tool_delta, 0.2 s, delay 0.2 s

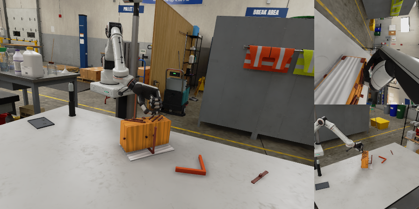R 18 341 913, 38 67 -64, 86 0 52, 0, tips 25 55 154, 26 77 156, 9 62 101, -14 57 90, -30 56 81. Base. Camera 503, 3 30 95, 100 -10 0

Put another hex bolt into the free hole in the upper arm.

R501500498500488500500t500501500i500499500m500500500r500500501l500500501 B500500500
